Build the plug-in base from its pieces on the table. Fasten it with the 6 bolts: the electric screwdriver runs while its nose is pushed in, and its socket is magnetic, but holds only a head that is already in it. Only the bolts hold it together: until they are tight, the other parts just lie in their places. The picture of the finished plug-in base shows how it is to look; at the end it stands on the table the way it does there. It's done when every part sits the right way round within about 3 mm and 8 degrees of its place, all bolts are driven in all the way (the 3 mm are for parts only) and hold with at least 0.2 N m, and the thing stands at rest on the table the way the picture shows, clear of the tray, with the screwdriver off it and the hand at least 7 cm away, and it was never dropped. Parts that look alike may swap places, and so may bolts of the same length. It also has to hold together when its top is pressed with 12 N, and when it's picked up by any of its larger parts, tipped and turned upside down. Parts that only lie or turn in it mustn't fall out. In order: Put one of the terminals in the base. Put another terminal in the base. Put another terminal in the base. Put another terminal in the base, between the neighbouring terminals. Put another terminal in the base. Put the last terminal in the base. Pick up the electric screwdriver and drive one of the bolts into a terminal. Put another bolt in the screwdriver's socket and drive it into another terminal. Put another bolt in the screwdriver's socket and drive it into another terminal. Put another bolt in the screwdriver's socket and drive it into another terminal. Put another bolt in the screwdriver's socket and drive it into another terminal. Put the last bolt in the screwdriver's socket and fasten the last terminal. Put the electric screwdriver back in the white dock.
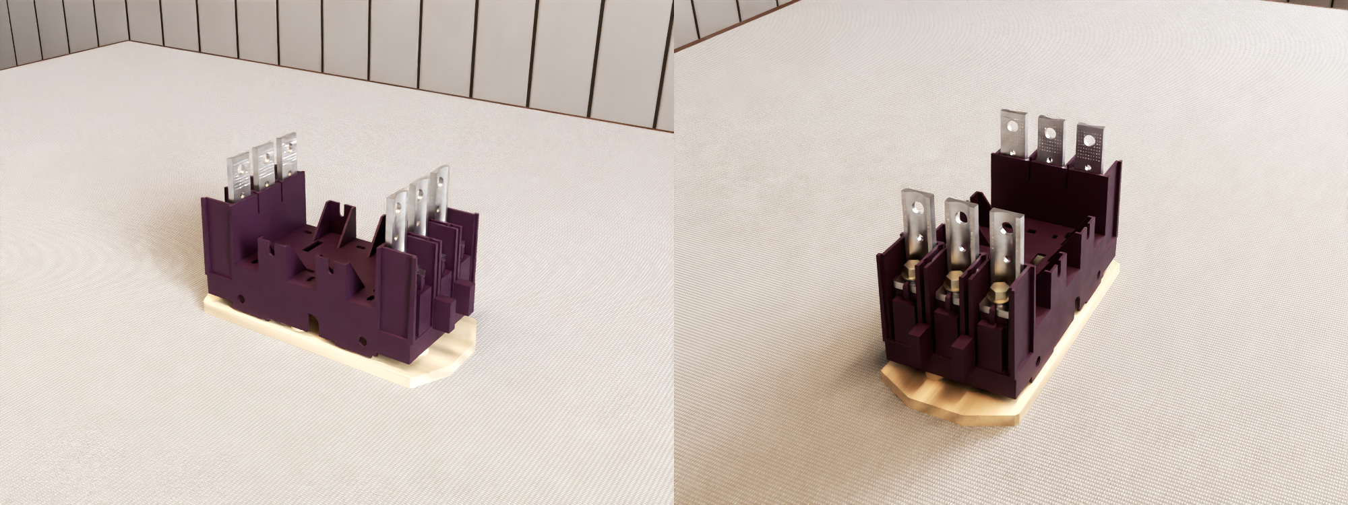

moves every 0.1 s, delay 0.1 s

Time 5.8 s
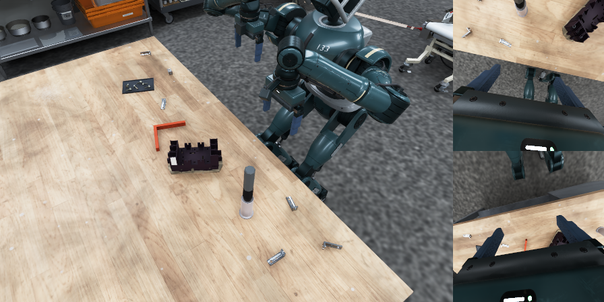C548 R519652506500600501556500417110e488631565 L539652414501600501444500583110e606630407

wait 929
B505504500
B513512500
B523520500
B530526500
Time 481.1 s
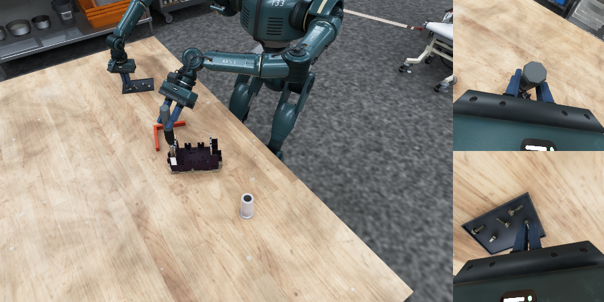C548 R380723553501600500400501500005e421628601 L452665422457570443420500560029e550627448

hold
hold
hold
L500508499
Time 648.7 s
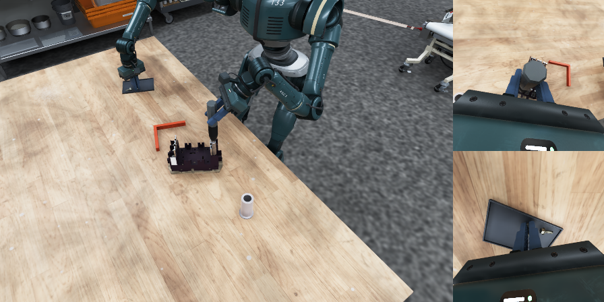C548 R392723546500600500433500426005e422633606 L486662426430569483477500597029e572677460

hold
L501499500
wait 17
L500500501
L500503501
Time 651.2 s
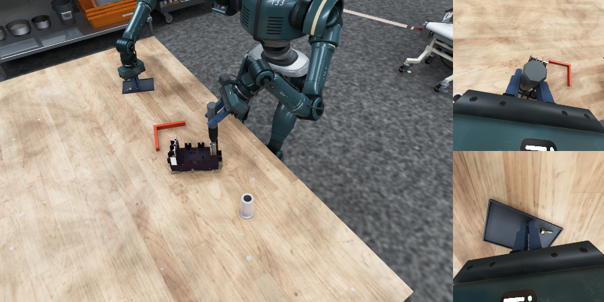C548 R392723547500600500433500426005e422633605 L486664427429568483477501597029e573678460

L500508500
hold
L500506500
L499507500
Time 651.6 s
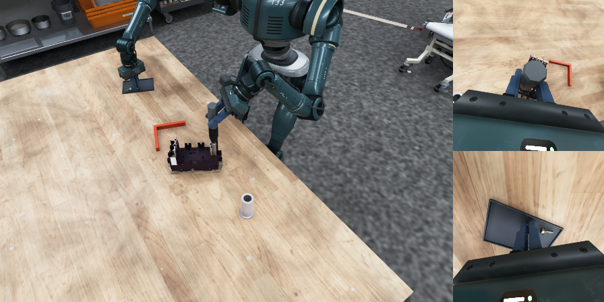C548 R392723547500600500433500426005e422633605 L486665427429568483477501597029e574679461

L499507499
L499507499
L500507500
hold
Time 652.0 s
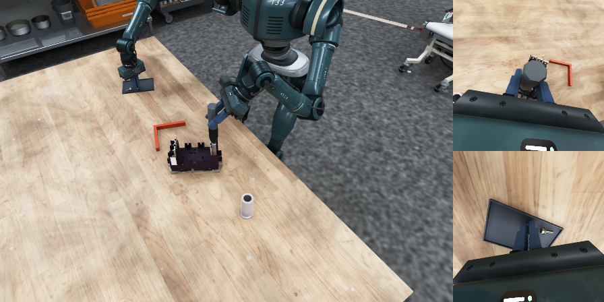C548 R392723547500600500433500426005e422633605 L486665427429568483477501597029e574679461

hold
L499507499
hold
L499507500
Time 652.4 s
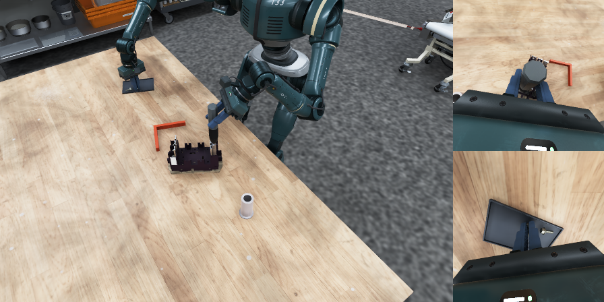C548 R392723547500600500433500426005e422633605 L486666427429568483477501597029e574679461

hold
L500507500
hold
L499507500
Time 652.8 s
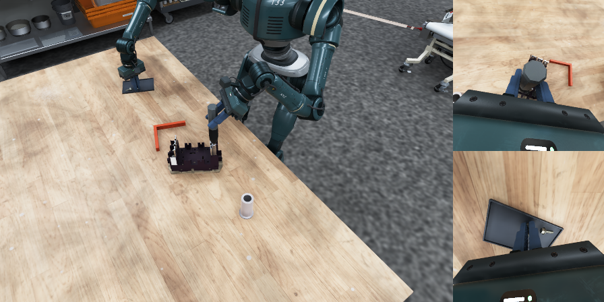C548 R392723547500600500433500426005e422633605 L486666427429568483477501597029e574680461

L499507500
L499507500
hold
L500507500
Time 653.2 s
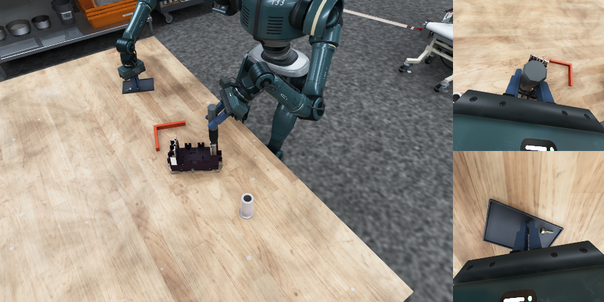C548 R392723547500600500433500426005e422633605 L486666427429568483477501597029e574680461

L500507500
hold
L499508500
hold
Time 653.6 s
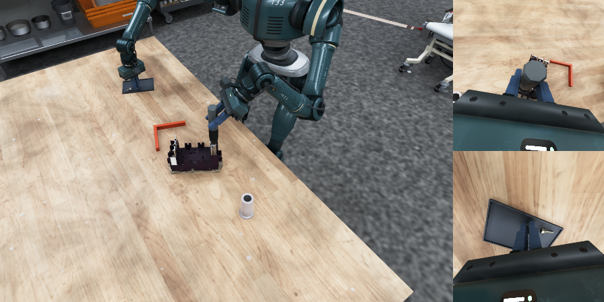C548 R392723547500600500433500426005e422633605 L486667427429568482476501597029e574680462

hold
hold
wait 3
Le522489482
hold
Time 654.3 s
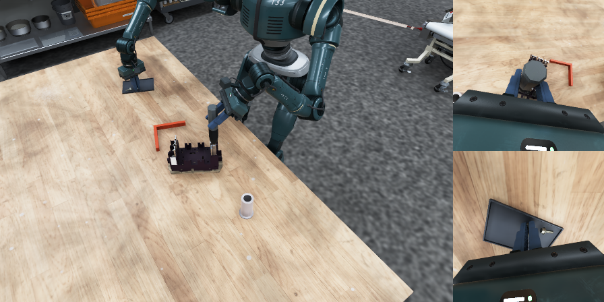C548 R392723547500600500433500426005e422633605 L486667427429568482477501597029e574680461

hold
hold
hold
hold
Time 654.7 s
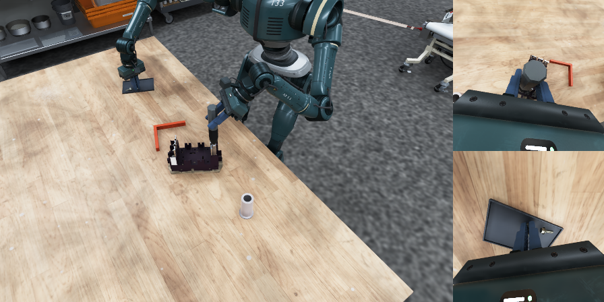C548 R392723547500600500433500426005e422633606 L486667427429568482477501597029e580677457

hold
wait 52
R500499500 L500507500
R499497500 L500505500
R500494499500501500500 L500502500
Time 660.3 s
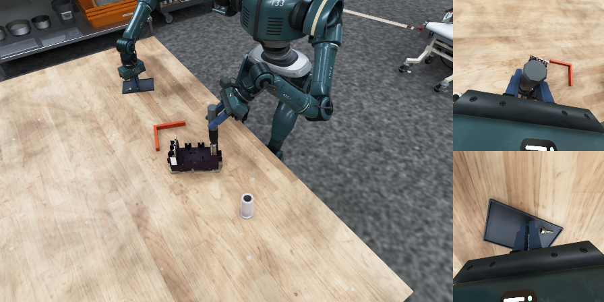C548 R392723547500600500433500426005e422633606 L486667427429568482477501597029e580677457

R502490498499503499500 L500498500
R504488496498507497500 L500493500
R507488492498512495500 L500488500
R511490487497517493500 L501480501
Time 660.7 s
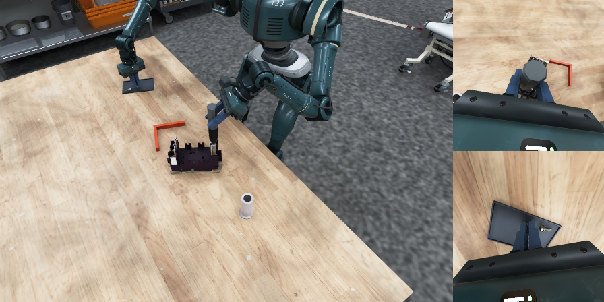C548 R393719546502600498429501430005e423632607 L486665426429568483477500597029e579676456

R515493482496522491500e498497494 L501479501
R518496479496525489500 L499480501
R519496477496525488500 L499481501
R520495476497524488500 L499479502
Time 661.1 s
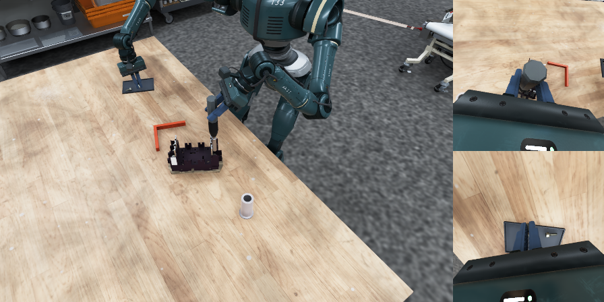C548 R399716539514599491411508455005e422632605 L486657427430569483477500597029e577671454

R520494475498525487500 L497475504
R521494476499525486500 L495473508
R521494476500524485500 L491472513
R521494476501523485500 L487472518
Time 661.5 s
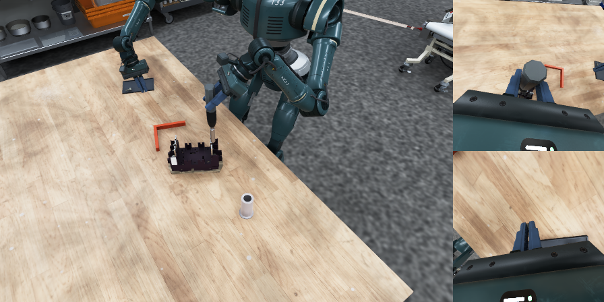C548 R408714528527594481404525489005e421633602 L485647429430569483477500597029e572665451

R521494475502523485500e497500490 L484475522
R521493476502523484500 L481479525
R521492476503522483500 L479483527501500500500
R521493475504521483500 L478485529
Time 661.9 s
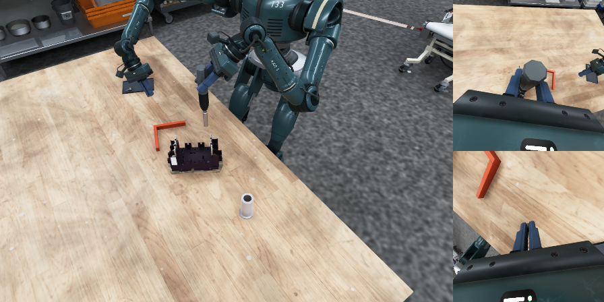C548 R417711518540587472414546523005e420634598 L478637437430569483477500597029e561659450

R522494474505521483500 L478490531
R522493473505521482500 L478493531
R521493474506520481500 L479497530
R520494475507519480500 L480502530
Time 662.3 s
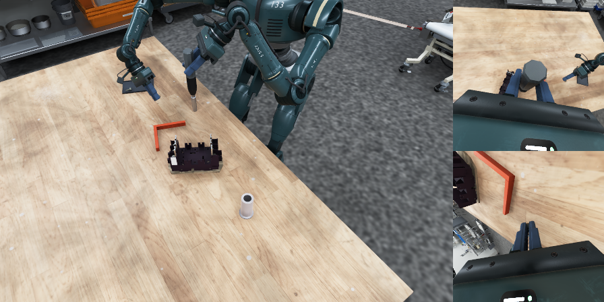C548 R427708507551578463440563550005e420635592 L468633450430569484477500597029e551655453

R521494475507518480500 L480508528
R521493476508518480500 L482513525
R521493476509517480500 L486518521501500500500
R521492476509516479500 L489520517
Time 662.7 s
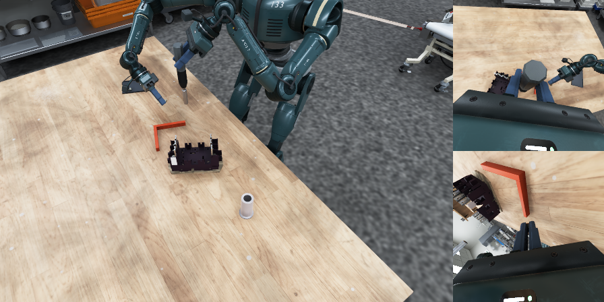C548 R436705496561566456477568570005e420638586 L459636462430569484477500597029e544655458

R521491477509515479500 L492519512
R520491477510514479500 L495516507
R520492476510513478500e503506481 L498512504
R519493476511512477500 L499508502
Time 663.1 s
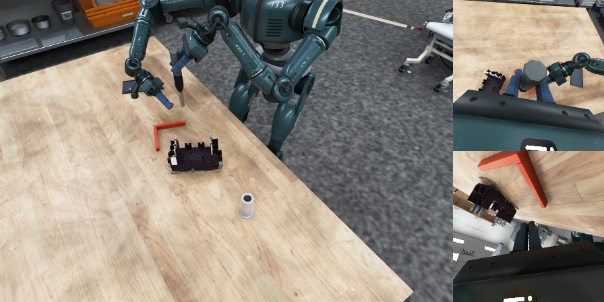C548 R445701486569552450515558580005e420641580 L455644467430570484477499597029e544660461

R517492477511511477500 L500504501
R517493478512510477500 L500503500
R517493479512509477500
R516494482511508478500
